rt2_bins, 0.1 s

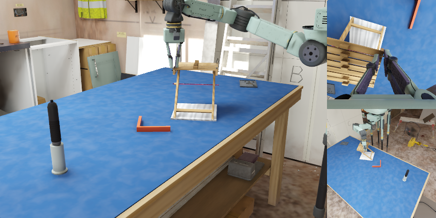R 733 288 226, 2 -2 -100, 75 66 0, 12. Base. Camera -122 1554 529, 56 -77 -32, -81 -58 -1

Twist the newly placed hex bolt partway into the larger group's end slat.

0 128 128 128 128 128 136 255 128 128 128
